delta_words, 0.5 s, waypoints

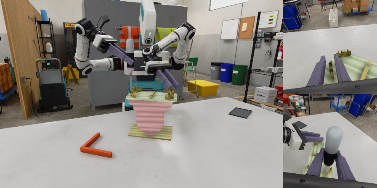R -41 72 782, 81 56 -18, -23 1 -97, 32. L 145 184 803, 42 49 -76, -88 0 -48, 26. Base. Camera 409, 0 27 96, 100 0 0

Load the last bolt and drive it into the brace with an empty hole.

R left 1 tipaway 0 close 32 L right 1 down 27 away 1 tipnear 1 tipright 1 B500500500
